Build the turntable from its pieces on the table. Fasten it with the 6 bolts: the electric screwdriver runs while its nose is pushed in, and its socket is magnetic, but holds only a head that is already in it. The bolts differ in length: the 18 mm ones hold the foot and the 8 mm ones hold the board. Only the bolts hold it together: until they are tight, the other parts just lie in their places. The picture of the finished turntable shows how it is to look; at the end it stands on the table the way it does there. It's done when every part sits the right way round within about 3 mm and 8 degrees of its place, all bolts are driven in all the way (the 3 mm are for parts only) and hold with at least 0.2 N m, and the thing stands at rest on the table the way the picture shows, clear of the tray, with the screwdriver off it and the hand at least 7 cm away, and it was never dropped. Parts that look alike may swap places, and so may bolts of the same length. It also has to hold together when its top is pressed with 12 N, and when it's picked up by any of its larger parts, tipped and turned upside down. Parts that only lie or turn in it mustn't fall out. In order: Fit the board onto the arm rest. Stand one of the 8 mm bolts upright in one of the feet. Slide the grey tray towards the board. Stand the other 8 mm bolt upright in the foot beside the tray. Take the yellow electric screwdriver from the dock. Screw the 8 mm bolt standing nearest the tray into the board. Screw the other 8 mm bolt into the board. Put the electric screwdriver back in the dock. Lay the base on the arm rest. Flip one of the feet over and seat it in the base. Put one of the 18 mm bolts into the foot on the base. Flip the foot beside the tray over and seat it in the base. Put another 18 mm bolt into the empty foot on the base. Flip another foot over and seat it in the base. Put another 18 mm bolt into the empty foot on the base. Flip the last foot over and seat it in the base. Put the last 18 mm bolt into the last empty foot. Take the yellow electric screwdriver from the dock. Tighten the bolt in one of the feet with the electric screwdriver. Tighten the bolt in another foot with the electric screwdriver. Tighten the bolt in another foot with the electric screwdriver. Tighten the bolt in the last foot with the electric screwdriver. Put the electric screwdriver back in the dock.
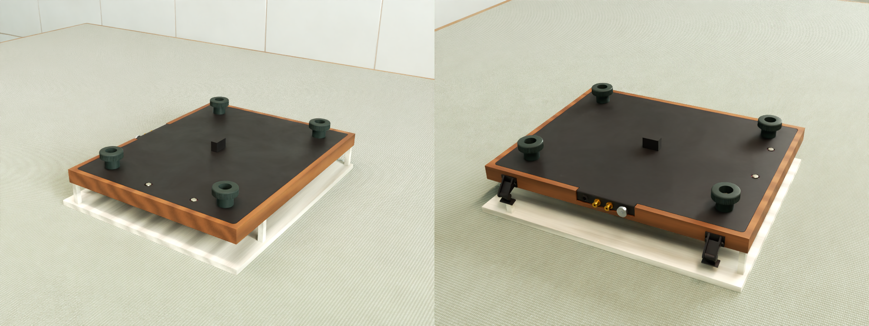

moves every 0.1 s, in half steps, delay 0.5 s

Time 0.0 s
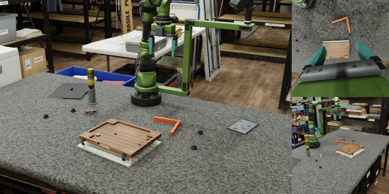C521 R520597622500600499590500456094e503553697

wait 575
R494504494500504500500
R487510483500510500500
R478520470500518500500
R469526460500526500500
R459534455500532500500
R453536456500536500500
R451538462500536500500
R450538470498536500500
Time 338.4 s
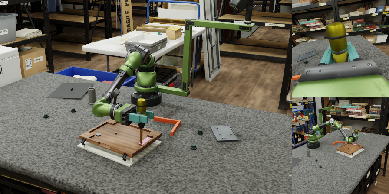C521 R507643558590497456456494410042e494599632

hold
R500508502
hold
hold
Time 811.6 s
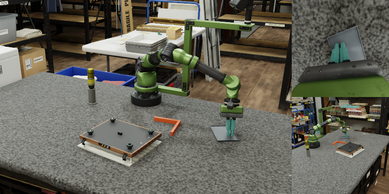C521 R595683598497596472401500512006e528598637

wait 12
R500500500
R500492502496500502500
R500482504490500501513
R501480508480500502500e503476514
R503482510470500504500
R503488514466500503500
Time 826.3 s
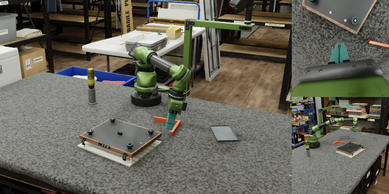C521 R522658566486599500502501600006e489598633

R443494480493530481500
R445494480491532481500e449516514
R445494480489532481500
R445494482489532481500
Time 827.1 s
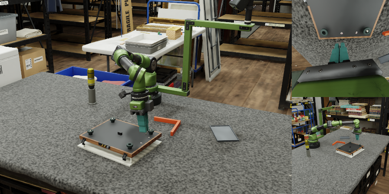C521 R499657557513599492545501589006e471603637

R490522495496506498500
R498518500
R498514502
R500508500
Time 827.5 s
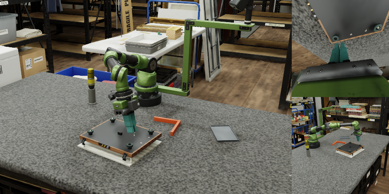C521 R487657553523595479566501575006e460606642

R500506500
hold
hold
hold
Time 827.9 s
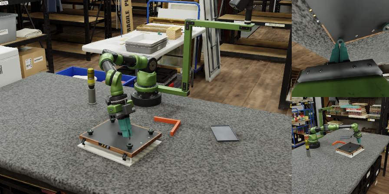C521 R485661552524594475570501572006e458608643

hold
hold
hold
hold
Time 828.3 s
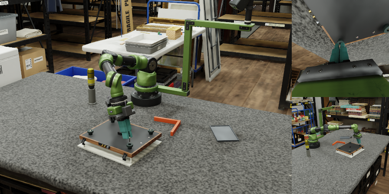C521 R485662552523594475570502572006e457608643

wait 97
R500502500502500498500
R500506502
R500510502
R500512500
R500514500
R500512500
R500510500
R500506500
R500506500
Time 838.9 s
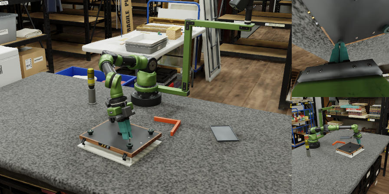C521 R485663552524594476570500572006e457609643

hold
R500504500
hold
R500504500
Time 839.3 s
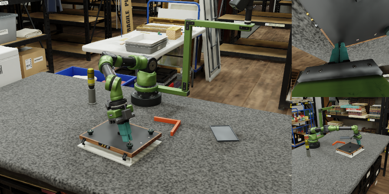C521 R485666552524594476570500572006e457610643

hold
R500502500
hold
hold
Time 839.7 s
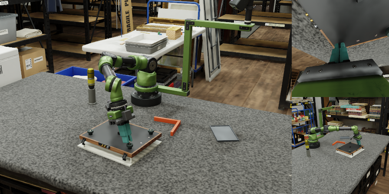C521 R485667552524594476570500572006e457610643

hold
hold
hold
hold
hold
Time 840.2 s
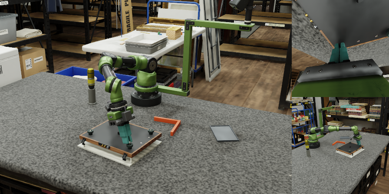C521 R485667552524594476570500572006e457611643

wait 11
R502500500e498506498
hold
hold
hold
hold
hold
hold
hold
hold
hold
R502500500500500500520
hold
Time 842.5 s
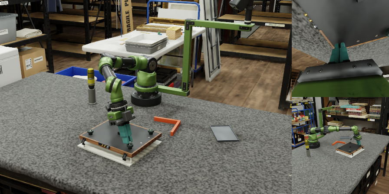C521 R485667552524594476570500572006e456611642

hold
hold
hold
hold
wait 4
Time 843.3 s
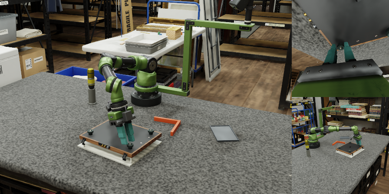C521 R485667552524594476570500572026e457611642

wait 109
Re506486500
Re514470501
Re520460500
Re524460500
Re526462498
Re528466498
Re530468498
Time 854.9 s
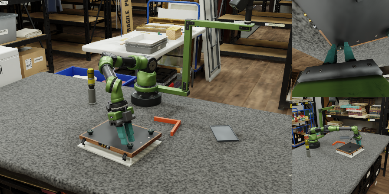C521 R485667552524594476570500572026e458608643

Re530470496
R500500502e532474496
Re535476495
Re537480495
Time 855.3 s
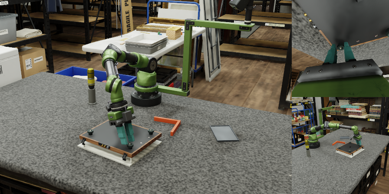C521 R485667552524594476570500572026e463600642

Re547476492
Re561470489
Re567468489
hold
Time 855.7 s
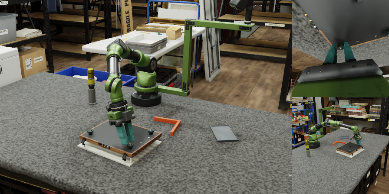C521 R485667553524594476570500572026e469595642

hold
R496496498
hold
hold
hold
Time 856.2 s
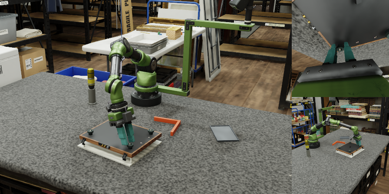C521 R485667553524594477569500572026e476591641

hold
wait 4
R502496498500510500500
R502494498500520500512
R502494496500528500500
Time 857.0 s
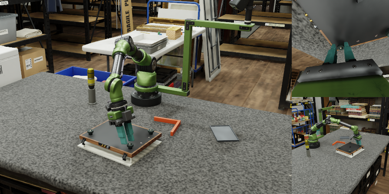C521 R485667552524594476570500572026e477591640

R500496494500534500500
R500498494500536500500
R502500496500536500500
R502500496500538500500
R502500494500538500500
R502500494500536500500
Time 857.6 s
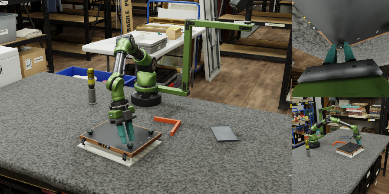C521 R485666552520594472580500560026e480588641

R502502496500536502500
R500500496500538502500
R500500496500536500500
R500502496500534500500
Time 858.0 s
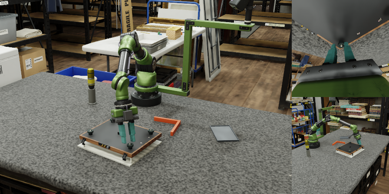C521 R486666551512594468594500535036e485585642

R502506498500532500500
R502514498500520500500
R500518500500510500500
R498516500
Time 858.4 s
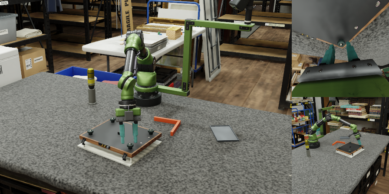C521 R486666550502594466600501508038e491583642

R500510500
R500506500
hold
R500502500
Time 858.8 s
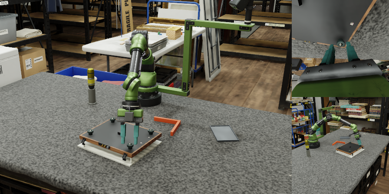C521 R486668549496594466599500490038e495584640

hold
hold
hold
hold
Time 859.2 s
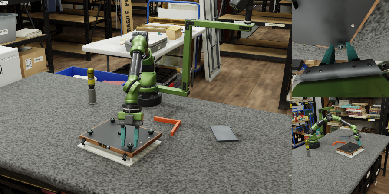C521 R486670549496594466599500489038e495585640

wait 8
R500500500500500500491
hold
hold
hold
hold
hold
hold
hold
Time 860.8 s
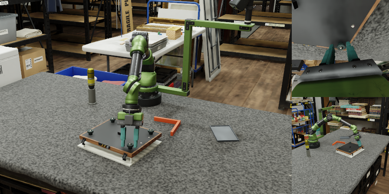C521 R486670549496594465599500489029e495585640

hold
hold
hold
R500500500500500500509
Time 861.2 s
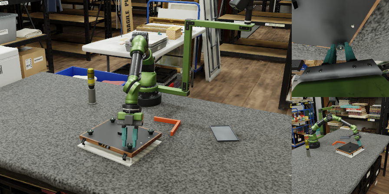C521 R486670549496594466599500489029e495585640

hold
hold
hold
hold
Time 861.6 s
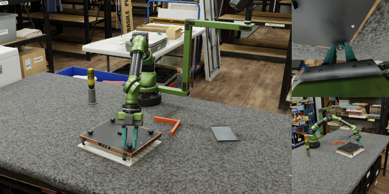C521 R486670549496594466599500489029e495585640

hold
hold
hold
hold
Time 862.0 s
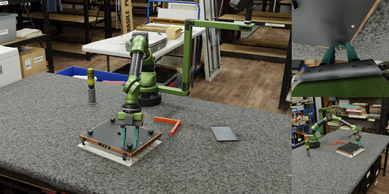C521 R486670549496594466599500489038e495585640

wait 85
R500496502
R498484506502498500500
R495474516506498498500
R487472539516496499500
R477476562526494498500
R472480578532492496500
R469486586536490497500
R469488590538490499500
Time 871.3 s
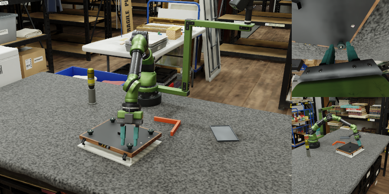C521 R486667551496594467599500490038e494583641

R469488594538490499500
R469488594538490501500
R469490592538490501500
R467492592540490501500
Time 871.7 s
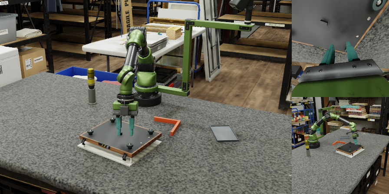C521 R480663566499599488600500495038e491579645

R465494592540490503500
R465496590538490503500
R465496592538490503500
R465496592538490505500
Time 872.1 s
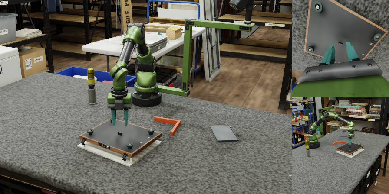C521 R474660586499599515600501503038e489576648

R465494592538488505500
R465494590540488505500
R465494588540490507500
R465492588537490509500
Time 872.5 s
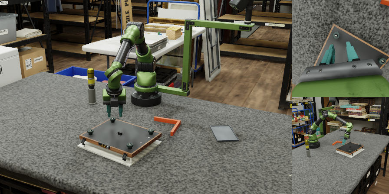C521 R466659605495591541599500510038e488575650

R465490586537490509500
R464490583537490509500
R464490583537490509500
R464492583537490509500
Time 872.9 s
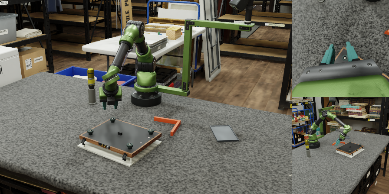C521 R460658622489578561598500517038e489574650

R464492581535490511524
R464490581535490511500
R464488579535490511500
R464488579535490513500
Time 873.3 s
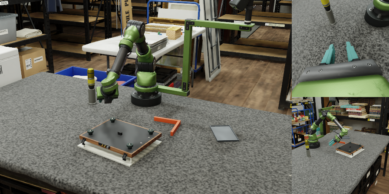C521 R451656642479556580597500525038e489574650

R464486577535490513500
R466488578533490513500
R468492574529490512500
R473498564519494509500
